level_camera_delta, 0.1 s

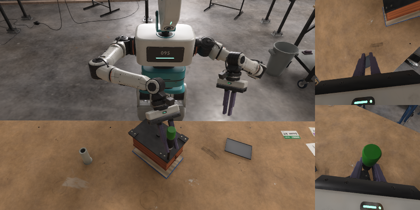R 70 696 426, 26 75 -61, -92 0 -39, 30. L 358 719 644, 0 91 -42, -71 30 63, 15. Base. Camera 1767, 1 72 69, 100 -2 0

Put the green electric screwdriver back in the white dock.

R500498499500500500471 L500500499 B500500500
